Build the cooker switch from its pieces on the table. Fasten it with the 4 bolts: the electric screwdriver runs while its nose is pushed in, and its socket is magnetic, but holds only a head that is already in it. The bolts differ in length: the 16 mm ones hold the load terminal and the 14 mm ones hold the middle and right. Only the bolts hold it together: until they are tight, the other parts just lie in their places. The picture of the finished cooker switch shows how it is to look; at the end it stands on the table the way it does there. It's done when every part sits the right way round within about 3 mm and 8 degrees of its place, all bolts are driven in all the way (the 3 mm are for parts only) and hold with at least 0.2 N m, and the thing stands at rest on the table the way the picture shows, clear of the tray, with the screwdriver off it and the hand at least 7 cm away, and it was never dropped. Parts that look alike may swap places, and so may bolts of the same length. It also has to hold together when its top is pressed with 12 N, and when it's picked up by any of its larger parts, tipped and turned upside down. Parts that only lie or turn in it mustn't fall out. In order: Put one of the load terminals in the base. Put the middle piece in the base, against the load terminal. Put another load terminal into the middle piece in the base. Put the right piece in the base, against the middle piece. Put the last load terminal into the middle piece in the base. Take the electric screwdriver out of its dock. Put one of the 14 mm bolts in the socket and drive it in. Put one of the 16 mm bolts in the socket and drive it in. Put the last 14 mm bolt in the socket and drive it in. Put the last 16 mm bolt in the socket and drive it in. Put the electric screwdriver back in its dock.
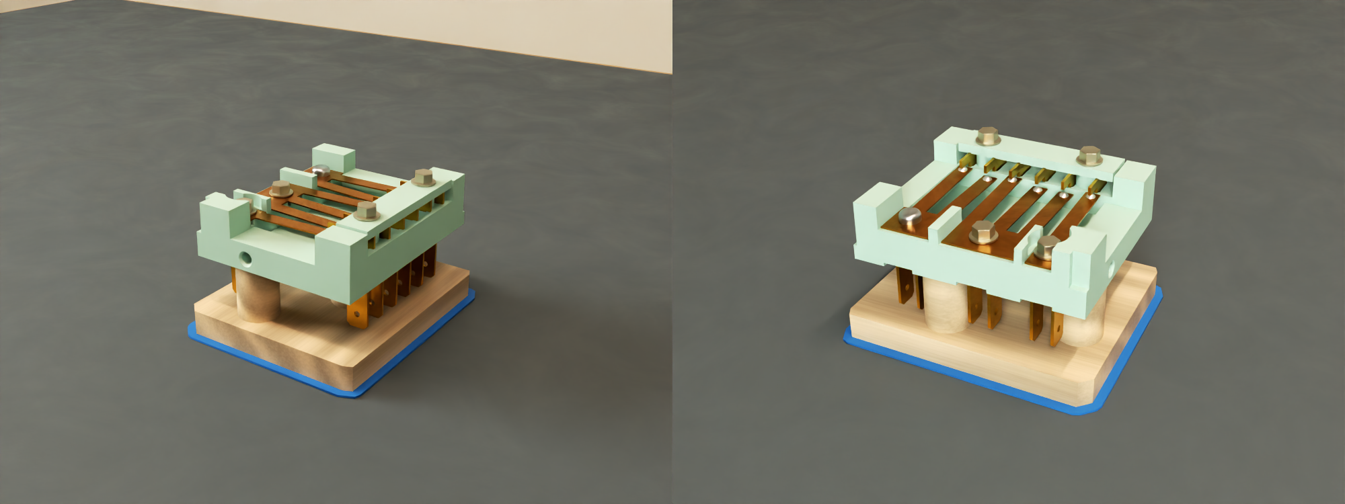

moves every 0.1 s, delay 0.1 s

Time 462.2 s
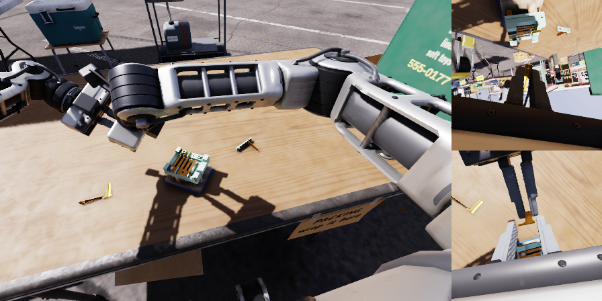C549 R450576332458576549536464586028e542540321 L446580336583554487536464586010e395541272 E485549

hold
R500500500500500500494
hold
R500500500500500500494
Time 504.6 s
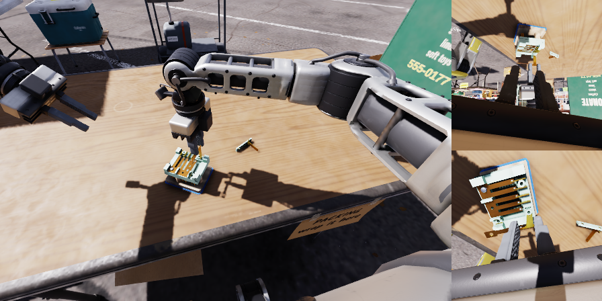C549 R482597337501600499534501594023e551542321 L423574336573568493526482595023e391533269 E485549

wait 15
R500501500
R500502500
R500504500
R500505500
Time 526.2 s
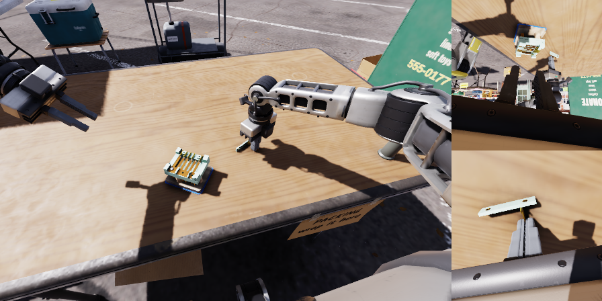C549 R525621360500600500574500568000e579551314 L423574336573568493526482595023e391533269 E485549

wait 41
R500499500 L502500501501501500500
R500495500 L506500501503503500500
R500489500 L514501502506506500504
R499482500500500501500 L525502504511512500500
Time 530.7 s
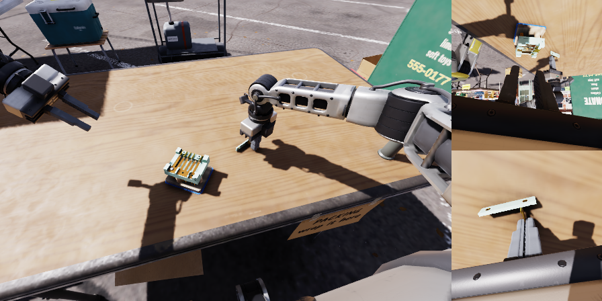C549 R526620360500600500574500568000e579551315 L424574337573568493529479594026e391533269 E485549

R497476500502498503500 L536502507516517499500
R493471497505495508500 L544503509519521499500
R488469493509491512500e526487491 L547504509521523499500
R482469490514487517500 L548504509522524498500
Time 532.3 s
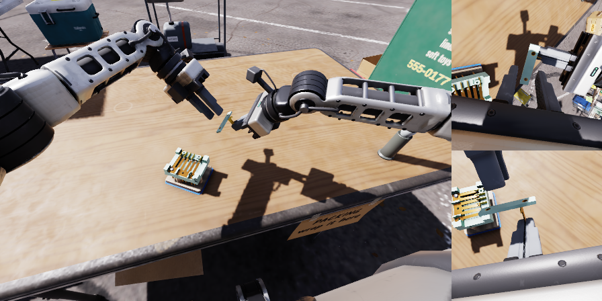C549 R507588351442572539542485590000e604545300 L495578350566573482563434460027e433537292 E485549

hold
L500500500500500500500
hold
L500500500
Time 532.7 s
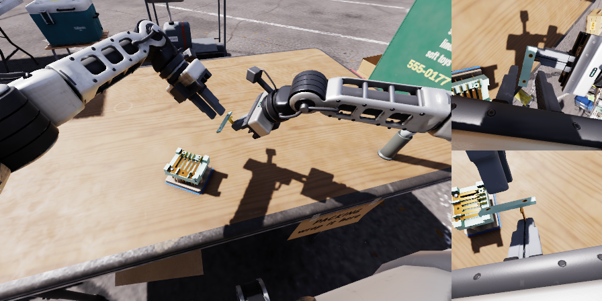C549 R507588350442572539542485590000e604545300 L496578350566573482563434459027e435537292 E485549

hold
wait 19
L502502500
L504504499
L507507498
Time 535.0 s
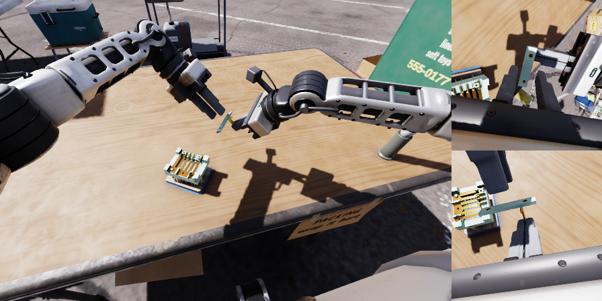C549 R507588351442572539542485590000e604545300 L496578350566573482563434459027e435537292 E485549

L509508497499500500500
L508508496
L506507497
L504504498
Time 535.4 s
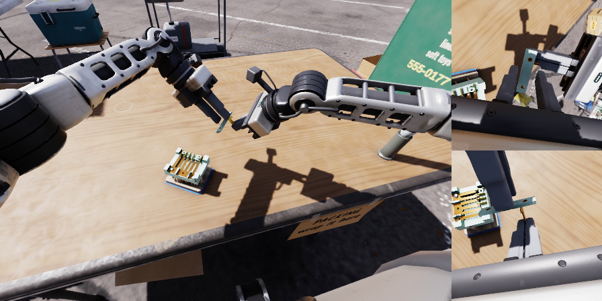C549 R507588350442572539542485590000e604545300 L500582349566573481563433460027e436539292 E485549

hold
hold
L500500500500500500494
hold
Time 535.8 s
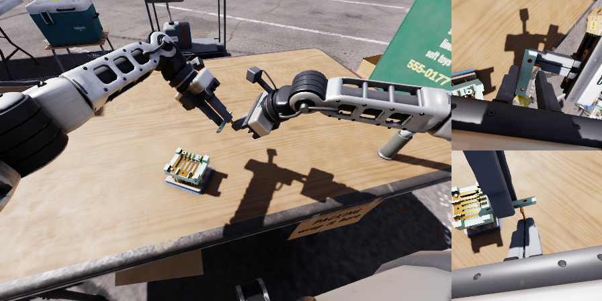C549 R507588351442572539542485590000e604545300 L501583348566573481563433460027e436540292 E485549

L500500500500500500494
hold
L501499500500500500494
hold
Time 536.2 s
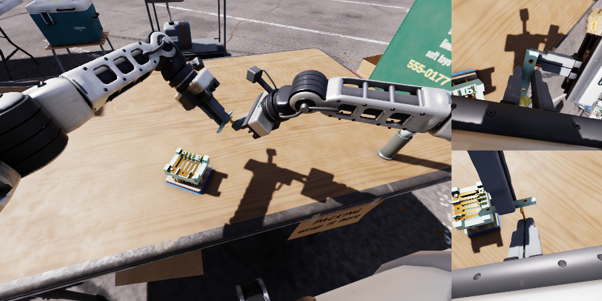C549 R507588350442572539542485590000e604545300 L501583348566573481563433460015e436540292 E485549

hold
R499501500
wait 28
R499501500500500500514
hold
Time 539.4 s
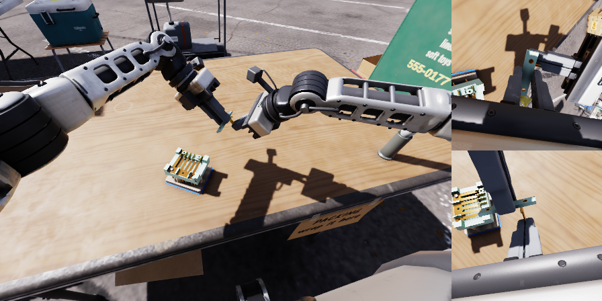C549 R507588350442572539542485590001e604545300 L501583348565573481563434460015e436540292 E485549

hold
hold
R501498500
R504494498
R509489496500500499538
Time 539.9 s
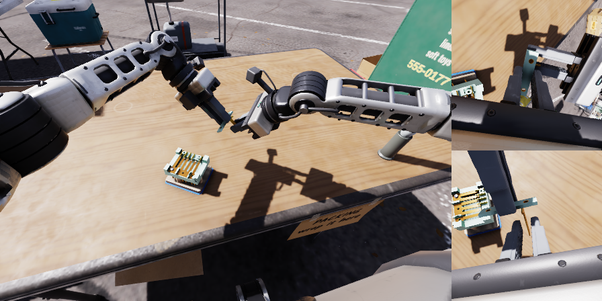C549 R507588350442572539542485590015e604545300 L501582348566573481563433460015e436540292 E485549

R518485493500498498500 L499501500501501500500
R527482492501497496500 L497501500502502501500
R537483495502494493500 L495501499506505503500
R545485500502491490500 L492502497511510504500
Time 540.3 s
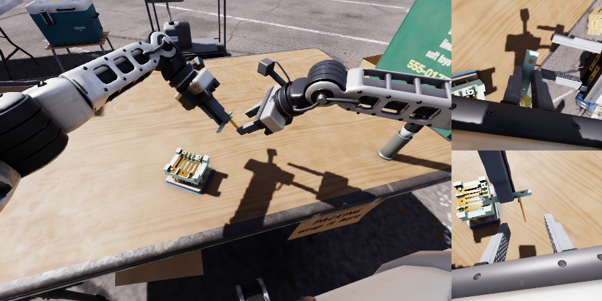C549 R515582348444573538539483590053e610540295 L500583348565574481562434458015e436540292 E485549

R551488503502489488500 L489503496515516506500
R554489505502488487500 L486503495517521509500
R556490504501487487500 L484503495518523511500
R556491503501487487500 L483504495518525511500
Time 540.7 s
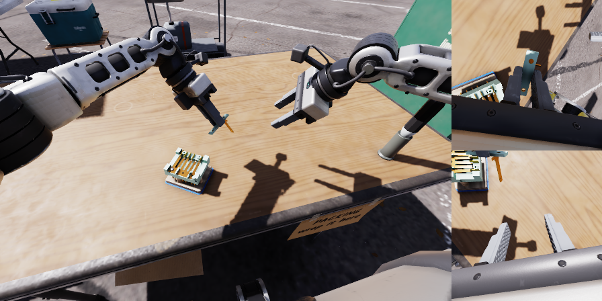C549 R536577349451581533522475594053e618534285 L496584347554583485556451433015e432537292 E485549

R555491503501486486500 L483504495517526511500
R554490504501486487500 L483503494515527511500e491487499
R553490504500486487500e504494490 L482503494513527512500
R553490503500486487500 L482503495512528513500
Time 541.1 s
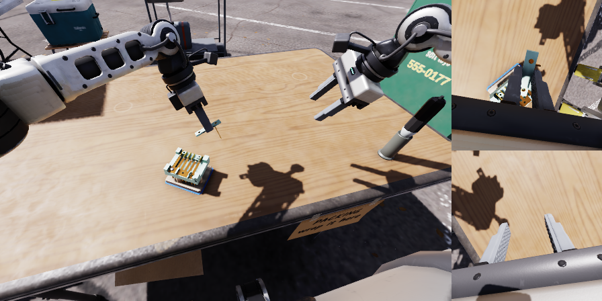C549 R560571350462589525497472596053e622530278 L489585344534593490530480407015e427532291 E485549

R554489503500485488500 L482503495511528513500
R556491503499485488500 L481506494509528513500
R557489504498485488500 L483505495507525512500
R557488503498485489500 L487508496504521511500
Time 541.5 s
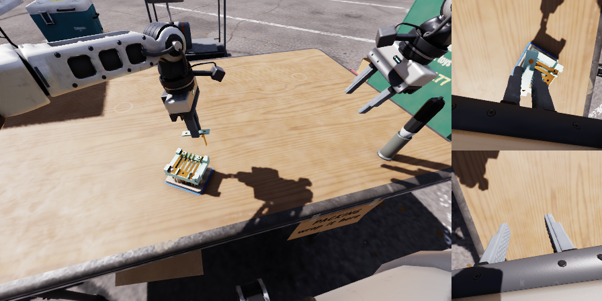C549 R583568351473595517472475593053e623528275 L481588342513599497490498400015e425528290 E485549

R557489503497485489500 L491512497502515508500
R558489503497485489500 L496514498501509504500
R557489504497484489500 L498513500501504502500
R556489504496484489500 L499509500
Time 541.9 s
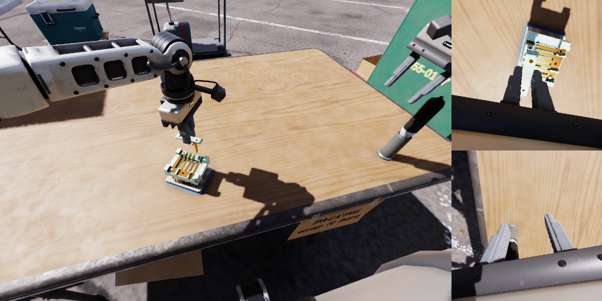C549 R608563352485598509449485584053e622528278 L476592341500600500467500406015e425528290 E485549

R549493503496486490500 L500505500
R542499502496488492500
R531506502497491494500
R519513503498494496500 L500500500
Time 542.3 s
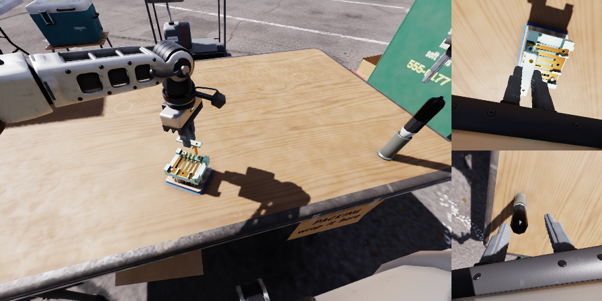C549 R629560353496600501431496572053e619528285 L476595341500600500466500406015e425529291 E485549

R509515502
R503512501
R501507500
hold
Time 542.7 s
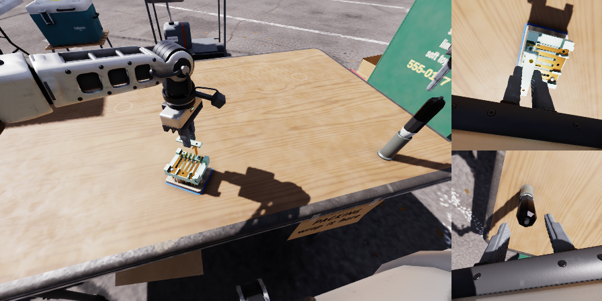C549 R634565354499600499427500568053e618529286 L476595341500600500466500406015e425529291 E485549

hold
hold
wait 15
L500501500499501500500
L500502500
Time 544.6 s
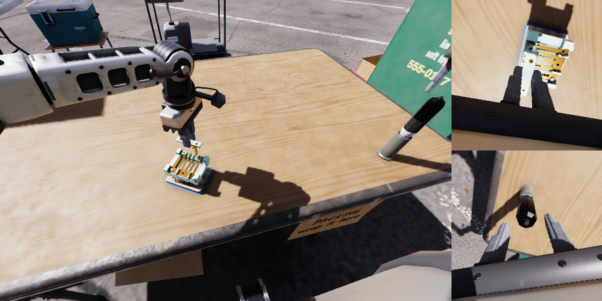C549 R634566354500600499427500569053e618529286 L476595341500600500466500406015e425529291 E485549

L500504500
L500505500
L501505500
hold
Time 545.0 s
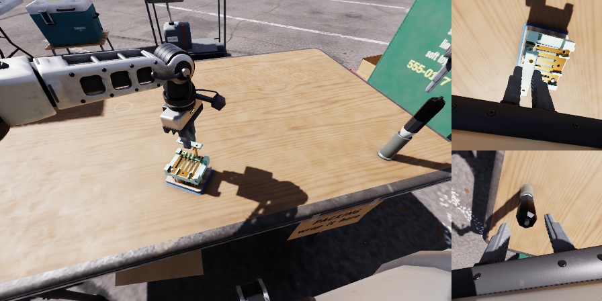C549 R634566354500600499427500569053e618529286 L476597341500600499465499406015e426530291 E485549

hold
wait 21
L501501499
L501503500
L500505500
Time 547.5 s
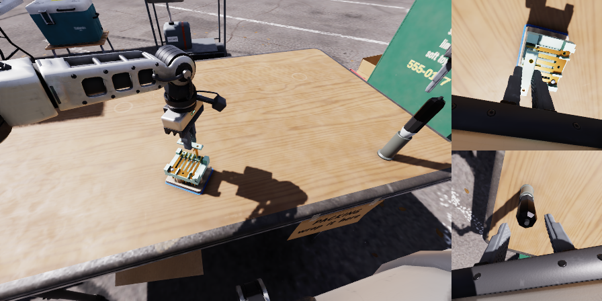C549 R634566354500600499427500569053e618529286 L477597340500600499466499406015e426530291 E485549

L500504500
hold
hold
hold
Le499504500
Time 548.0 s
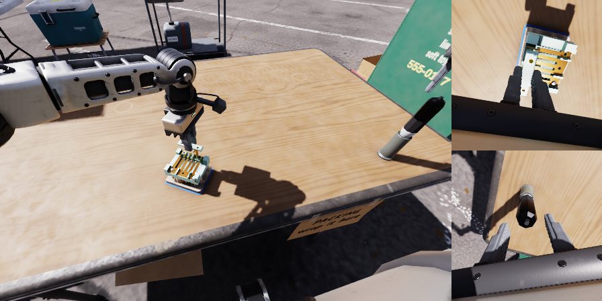C549 R634566354500600499427500569053e618529286 L477598341500600499465499406015e426531291 E485549

Re501500499
Le500502500
hold
hold
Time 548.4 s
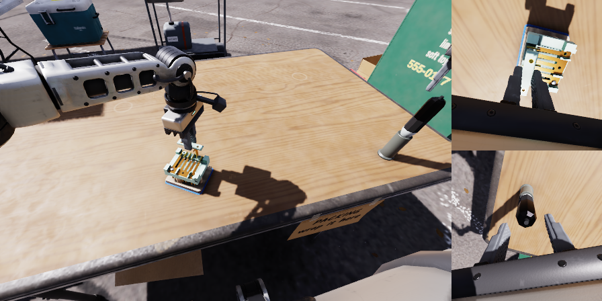C549 R634565354500600499427500569053e618529286 L477598341500600499465499406015e426531291 E485549

hold
hold
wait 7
L500502500
L500504500
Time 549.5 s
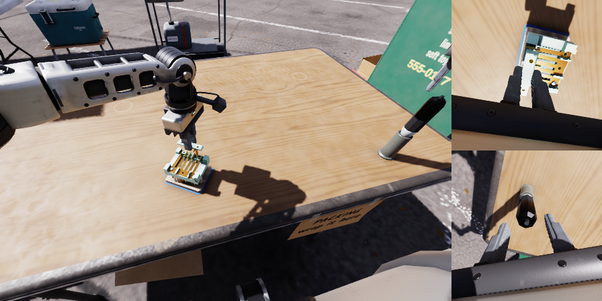C549 R634565354500600499427500569053e618529286 L477598341500600499466499406015e426531291 E485549

L500509500
L500512500
L500515499
L500515500
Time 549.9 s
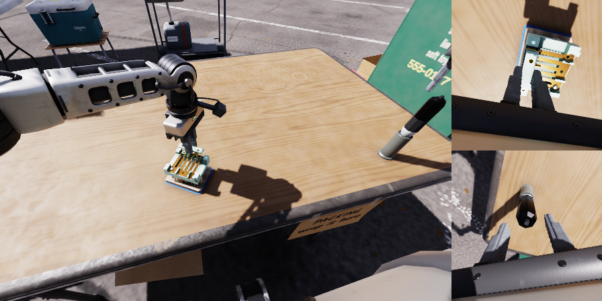C549 R634565354500600499427500569053e618529286 L477602341500600499465499406015e426533291 E485549

L500513500
L500509500
L500505500
L500502500
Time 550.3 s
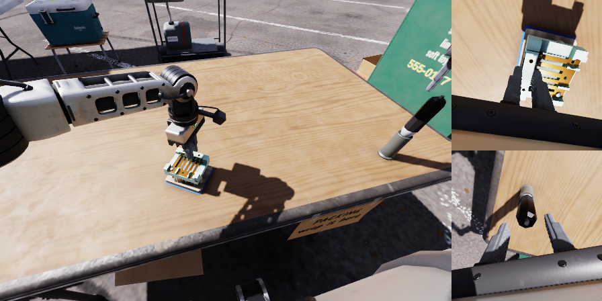C549 R634565354500600499427500569053e618529286 L476607340500600499466499406015e427536291 E485549

hold
hold
hold
hold
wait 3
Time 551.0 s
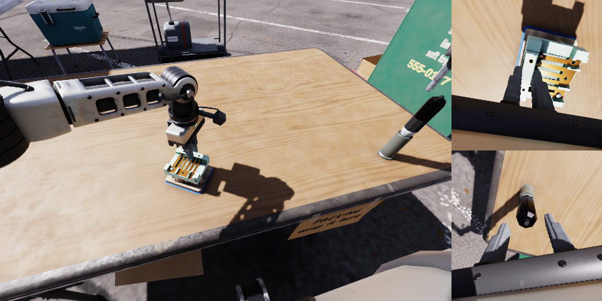C549 R634565354500600499427500569053e618529286 L476607340500600499465499406015e427536291 E485549

hold
hold
hold
hold
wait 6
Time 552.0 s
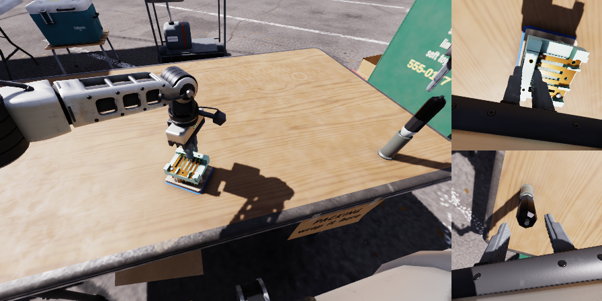C549 R634565354500600499427500569053e618529286 L476607340500600499466499406015e427536291 E485549

hold
hold
hold
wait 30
L500500500500500500514
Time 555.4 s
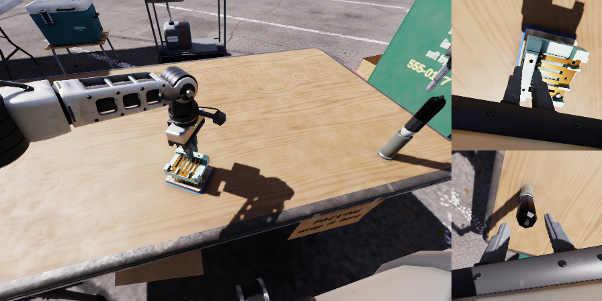C549 R634565354500600499427500569053e618529286 L476607340500600499466499406015e427536291 E485549

R500504500 L500500500500500500508
R500509500500499500500
R501517499
R501524499500499499500
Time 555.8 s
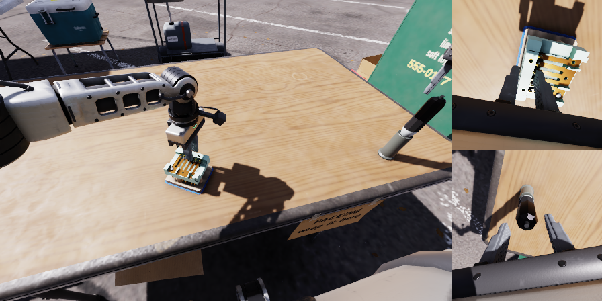C549 R634568354500600499427500568053e618529285 L476607340500600499466499406023e427536291 E485549

R501528499500498499500 L500496500
R501528501 L501490500
R501524502 L501481500
R501519501 L501475501
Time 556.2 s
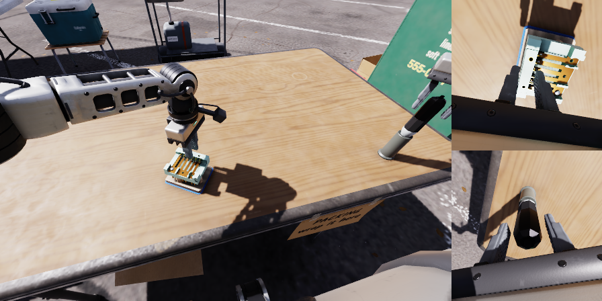C549 R635580354501600499425501567053e619531283 L477604340500600499465499406023e427535291 E485549

R500513500500499500500 L500476501
R500508500 L499484500
R499504500 L499492500
L500497500
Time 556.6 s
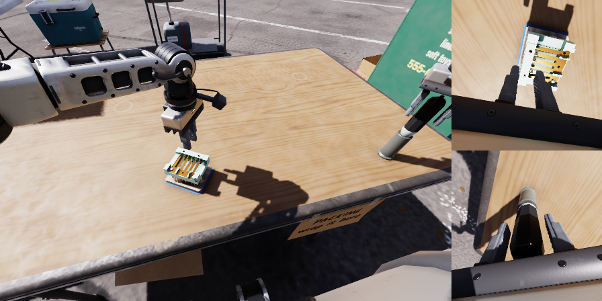C549 R635585354501600499425501566053e619532284 L477595341500600499466499406023e426531291 E485549

hold
hold
R500499500500500500460
R500499500500500500460
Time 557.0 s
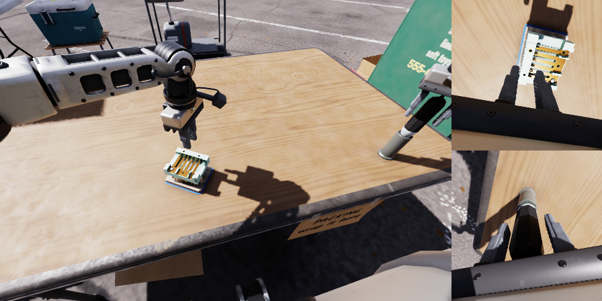C549 R634585354501600499425501566047e619532283 L477595341500600499466499406023e426530291 E485549

R501500500500500500466
R501500499
hold
hold
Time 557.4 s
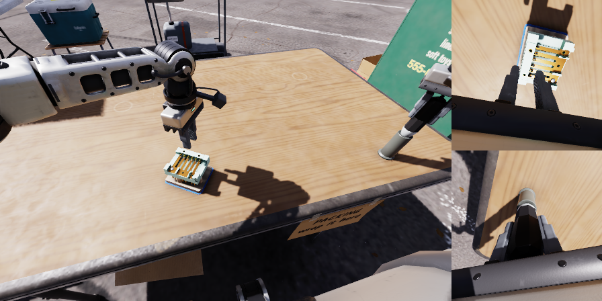C549 R634585354500600499425500566034e619532283 L477595341500600499466499406023e426530291 E485549

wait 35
R501499500
R500497500
R500490500
R500481499
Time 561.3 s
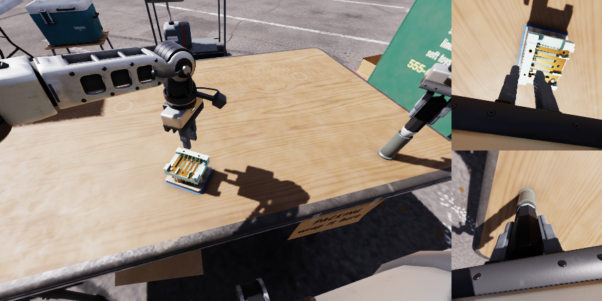C549 R634585354500600499425500566034e619532283 L477595341500600499466499406023e426530291 E485549

R499470500
R500462501
R500458502
R499456503
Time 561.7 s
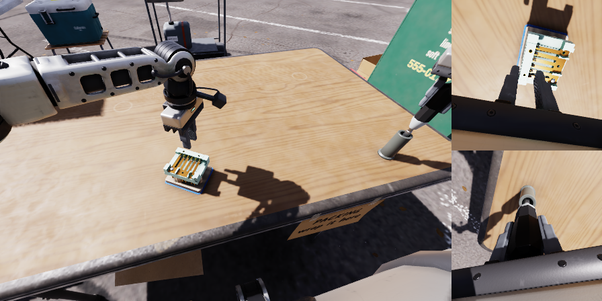C549 R635573354500600499425501566034e619530284 L477595341500600499466499406023e426530291 E485549

R498459502
R498461501
R499469499
R498479499
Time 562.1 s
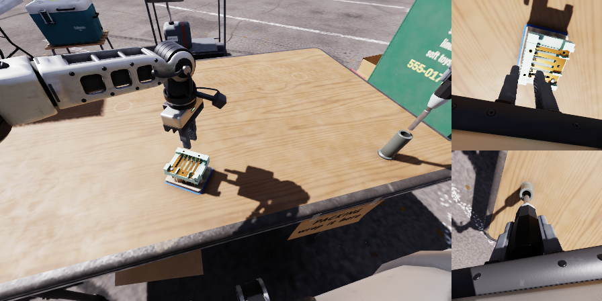C549 R634556355500600499425501566034e615527290 L477595341500600499466499406023e426530291 E485549

R499489499
hold
hold
hold
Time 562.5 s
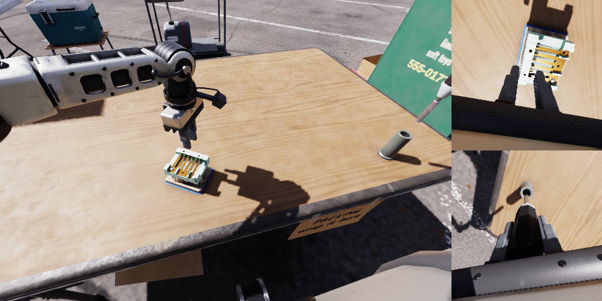C549 R634550354500600499425501566034e614525291 L477595341500600499465499406023e426530291 E485549

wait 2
R500498499 L500500500 B500500497
R503498496500501500500 L503500501 B500500492
R507499492500502500500 L507500501500502500500 B500500485
R511499489501503500500 L511500502500503500500 B500500478
